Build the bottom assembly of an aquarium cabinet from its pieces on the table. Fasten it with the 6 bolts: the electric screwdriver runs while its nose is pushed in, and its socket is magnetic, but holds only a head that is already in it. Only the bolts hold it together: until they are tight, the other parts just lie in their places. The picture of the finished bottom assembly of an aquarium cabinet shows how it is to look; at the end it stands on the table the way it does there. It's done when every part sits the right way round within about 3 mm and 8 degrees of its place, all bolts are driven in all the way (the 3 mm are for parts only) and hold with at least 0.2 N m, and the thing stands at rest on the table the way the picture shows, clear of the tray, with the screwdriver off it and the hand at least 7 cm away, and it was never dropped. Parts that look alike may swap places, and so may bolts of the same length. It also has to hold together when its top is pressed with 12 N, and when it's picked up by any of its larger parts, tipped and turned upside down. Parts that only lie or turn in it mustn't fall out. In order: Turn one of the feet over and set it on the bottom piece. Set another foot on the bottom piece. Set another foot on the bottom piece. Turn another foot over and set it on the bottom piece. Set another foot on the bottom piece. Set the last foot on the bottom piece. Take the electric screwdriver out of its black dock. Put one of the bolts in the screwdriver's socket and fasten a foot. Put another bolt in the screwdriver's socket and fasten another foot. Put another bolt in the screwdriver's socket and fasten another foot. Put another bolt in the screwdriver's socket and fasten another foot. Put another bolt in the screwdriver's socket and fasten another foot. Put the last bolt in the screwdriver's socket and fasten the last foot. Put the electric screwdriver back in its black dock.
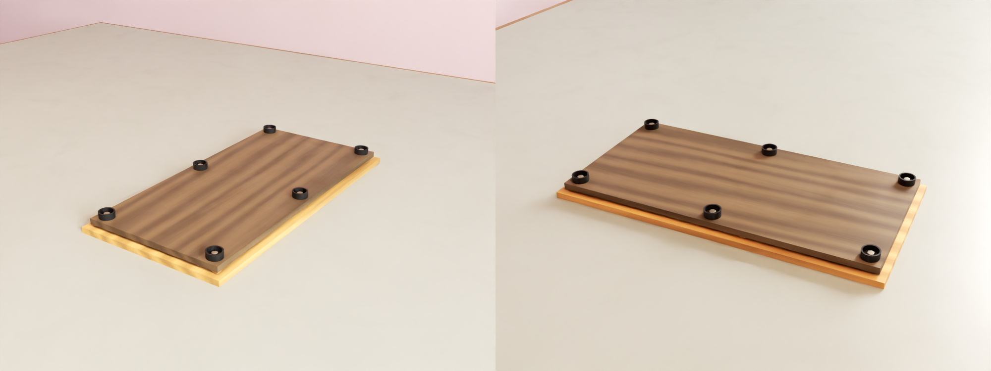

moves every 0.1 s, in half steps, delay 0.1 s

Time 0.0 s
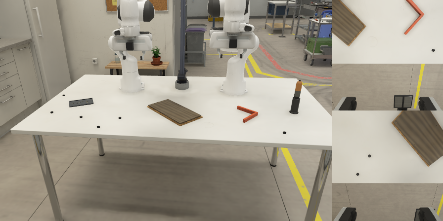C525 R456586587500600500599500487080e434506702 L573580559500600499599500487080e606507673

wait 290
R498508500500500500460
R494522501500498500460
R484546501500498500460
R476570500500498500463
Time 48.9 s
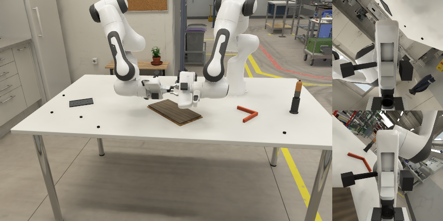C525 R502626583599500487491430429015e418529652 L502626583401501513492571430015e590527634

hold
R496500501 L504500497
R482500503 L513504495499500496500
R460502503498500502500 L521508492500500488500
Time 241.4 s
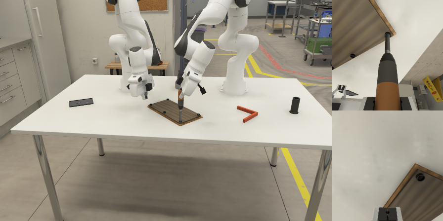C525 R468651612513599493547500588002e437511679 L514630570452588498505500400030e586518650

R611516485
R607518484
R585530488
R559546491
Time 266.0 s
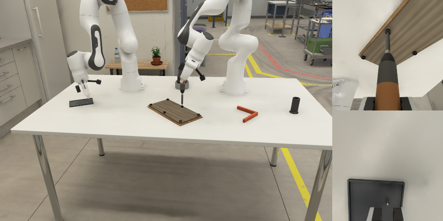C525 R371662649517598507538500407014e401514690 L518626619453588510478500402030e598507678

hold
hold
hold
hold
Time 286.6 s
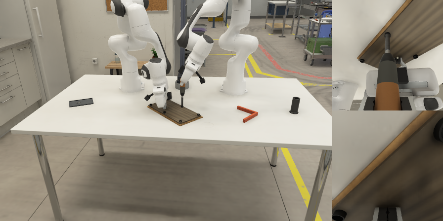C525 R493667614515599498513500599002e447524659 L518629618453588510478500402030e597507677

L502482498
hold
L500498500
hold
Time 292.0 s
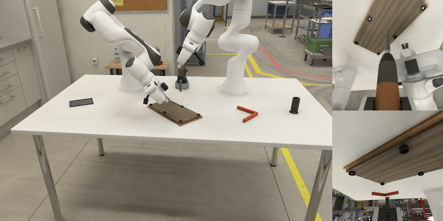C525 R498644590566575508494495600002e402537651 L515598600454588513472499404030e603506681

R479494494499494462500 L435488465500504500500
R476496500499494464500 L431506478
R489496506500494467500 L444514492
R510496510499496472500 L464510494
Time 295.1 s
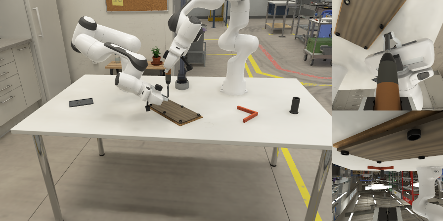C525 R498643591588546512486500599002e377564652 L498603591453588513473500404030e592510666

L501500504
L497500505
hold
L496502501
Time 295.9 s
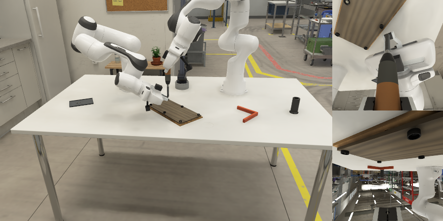C525 R498643591588546512486500599002e377564652 L498603592454588512473499404030e592510666

L502500500
L502500502
hold
hold
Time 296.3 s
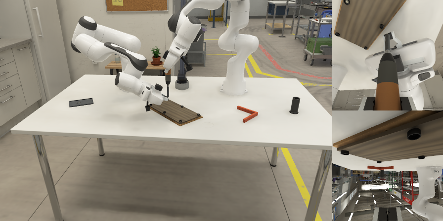C525 R498643591588546512486500599002e377564652 L498603592453588512473499404030e592510666

L500500500
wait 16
R500500500500500500514
hold
hold
hold
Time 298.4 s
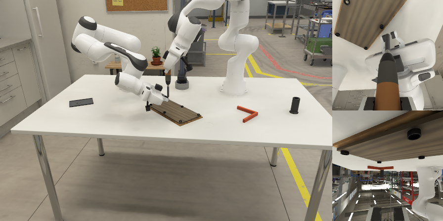C525 R498643591588546512486500599016e377564652 L498604592454588512473499404030e592510666

hold
R489496498 L498496502
R475488497 L497496505500504500500
R448480493505504503500 L490516514500512500500
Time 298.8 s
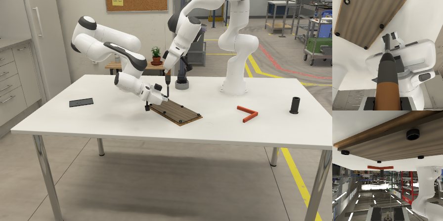C525 R497642591588546512486500599016e377564652 L498603592454588513473499404030e592510666

R421474490510508508500 L482548524500518500500
R404478487517512513500 L477570531500522500500
R407488491523516516500 L477574529500522500500
R411496492528520517500 L483566519500516500500
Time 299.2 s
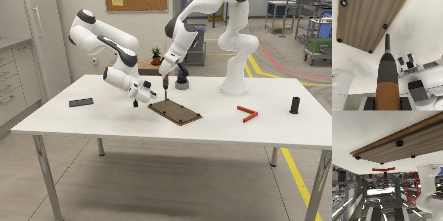C525 R478638589585552510496487599016e373553664 L493616598456588520458499409030e587513661

R413498492528520519500 L492556512500508500500
R413498492526520520500 L498540502500502500500
R413498494526520520500 L500528502
R414498498526522520500 L500514500
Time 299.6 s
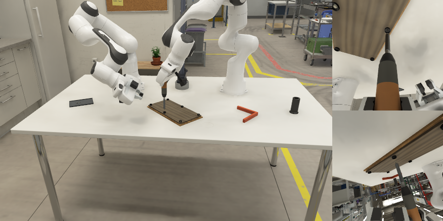C525 R462637587579560509512471595016e374544670 L492625599457588522454500411030e584515657

R417498501526522520500 L502504500
R417500503524524518500
R418500505524524518500
R416498509522524518500
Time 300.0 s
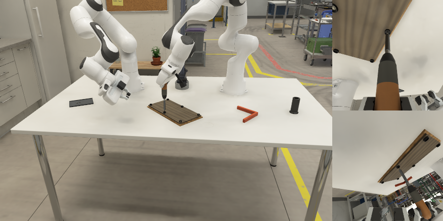C525 R444637588572569507533457584016e379534676 L492626599457588521454499411030e583516656

R417498513522524518500
R418498517522526518500
R420498519522526518500
R420498521520526519500
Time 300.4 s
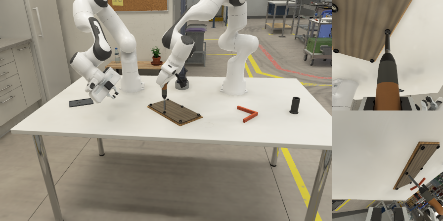C525 R426637591564577506554450568016e385526681 L492626599457588521454500411030e583516656

R423500523520528519500
R426502526518528519500
R428502530518528519500
R429502532518530519500
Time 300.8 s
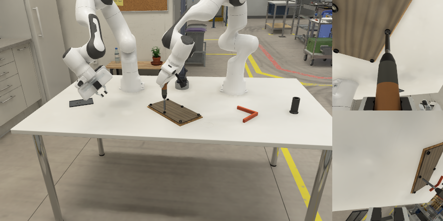C525 R410637596554584505573450547016e393519685 L492626599457588521454500411030e583516656

R431502533515530517500
R432504537513530518500
R432506539513532518500
R434508541513532518500
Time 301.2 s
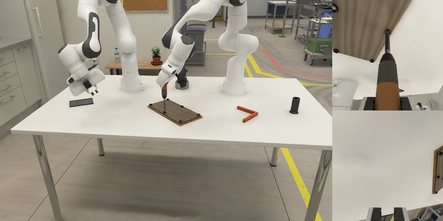C525 R395638604544590504587456523016e400515688 L492626599457588521454499411030e583516656

R439512542512532518500
R441516546512532518500
R442522547509534517500
R444526547507534517500
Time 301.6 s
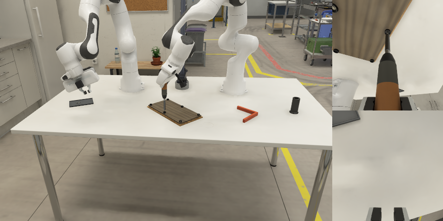C525 R382640613533594502594467497016e405512689 L492626599457588521454499411030e583516656

R446530549507534517500
R449532552507534517500
R451536556507534517500
R453540555505534517500
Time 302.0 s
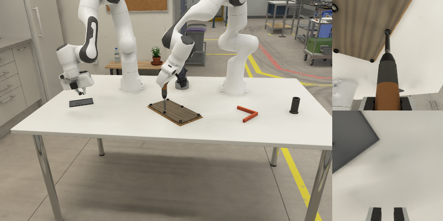C525 R370647624522598500593479471016e405512691 L492626599457588521454499411030e583516656

R453544554505534515500
R453544555505534515500
R456546557503534516500
R459544552503532516500
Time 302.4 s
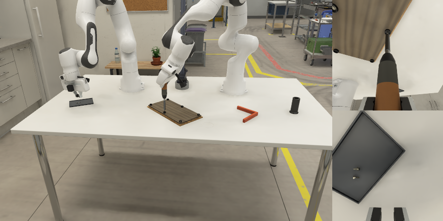C525 R360656636511599499584491447016e399514691 L492626599457588521454499411030e583516656

R466542547503528514500
R474532533502522512500
R482522524501514508500
R490512512501506504500
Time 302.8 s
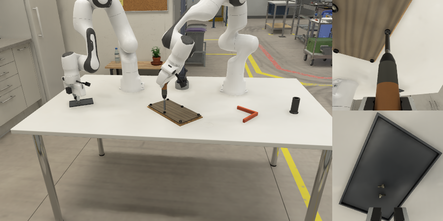C525 R353663644502600500573499431016e393518690 L492626599457588521454499411030e583516656

hold
R500500500
hold
hold
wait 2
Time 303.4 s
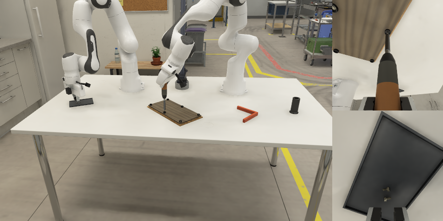C525 R352664645501600500572499430016e392519689 L492626599457588521454499411030e583516656

hold
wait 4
R500504500 L500500500
R500514500 L500504500
R500522500 L500506500
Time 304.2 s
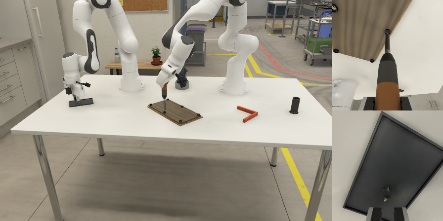C525 R352664645501600500572500430016e392519689 L492626599457588521454499411030e583516656

R500524500 L500506500
R498518500 L500504500
R500512500
R500506500 L500502500
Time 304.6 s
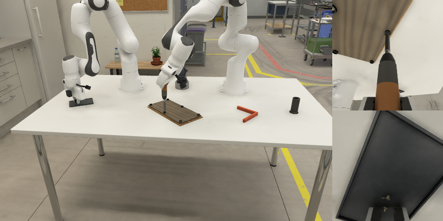C525 R352669645501600500572499430016e389522686 L492628599457588521454499411030e583516655

hold
R500502500
L500500498
R500502500500500500497
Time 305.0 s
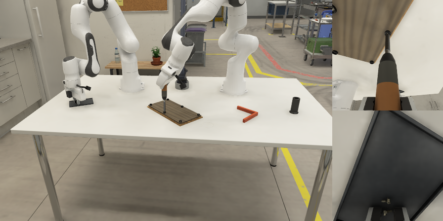C525 R352670645501600500572499430016e388522685 L492628599457588521454500411030e583517655

R500502500500500500507
L500500500
hold
R500500500500500500496
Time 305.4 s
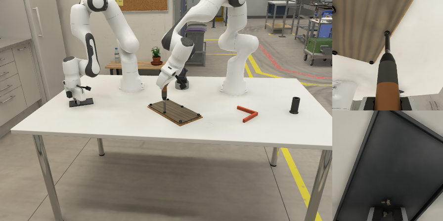C525 R352670645501600500572499430013e388522685 L492629599457588521454499411030e582517655

hold
hold
R500500500500500500496
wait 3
L500500500
hold
L500502500
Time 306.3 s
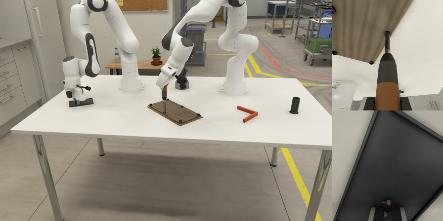C525 R352670645501600500572499430010e388522685 L492629599457588521454499411030e582517655

hold
hold
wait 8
R500498498
R497488496e505494513
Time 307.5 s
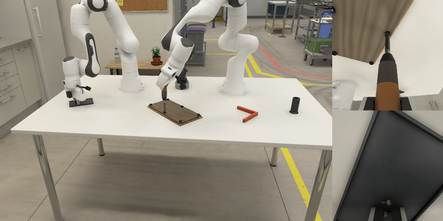C525 R352670645501600500572499430010e388522685 L492629599457588521454500411030e582517654

R493480497 L502500500
R489490496
R491508496 L502502500
R495512497 L502502502
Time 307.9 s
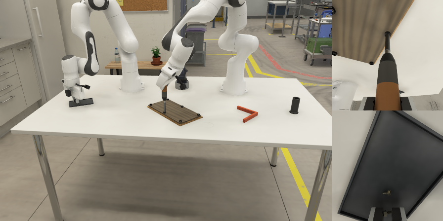C525 R351668645501600500572500430010e389521687 L492629599457588521454499411030e582517654

R498508498
L500500502
R500504502 L498500502
R500502500 L496500501
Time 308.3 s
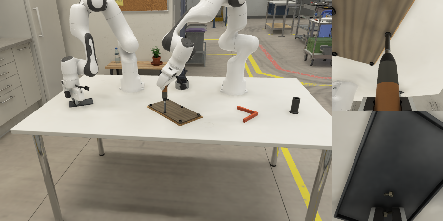C525 R350670644501600500572499430010e387523686 L493630599457588521454499411030e582517654

hold
L499500496
hold
L504500497
